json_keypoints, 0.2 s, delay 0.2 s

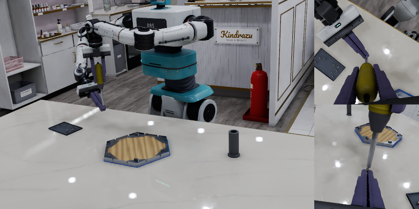R 383 -144 72, 16 85 -51, 98 -18 0, 2. L 387 -132 220, 0 0 -100, -80 60 0, 34. Base. Camera 1464 1359 721, -66 -68 -34, -70 71 -7
{"right": {"points": [364.9, -246.3, 133.1, 372.9, -142.5, 72.4, 394.1, -146.4, 72.5]}, "left": {"points": [386.6, -132.2, 340.2, 365.1, -115.7, 220.2, 408.1, -148.2, 220.1]}, "base": [0.0, 0.0, 0.000]}

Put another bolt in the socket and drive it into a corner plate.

{"right": {"points": [365.1, -246.3, 132.9, 373.9, -142.7, 72.1, 393.6, -146.3, 72.1]}, "left": {"points": [389.3, -127.6, 345.1, 371.7, -114.0, 225.2, 406.7, -140.5, 225.1]}, "base": [0.1, 0.0, 0.000]}
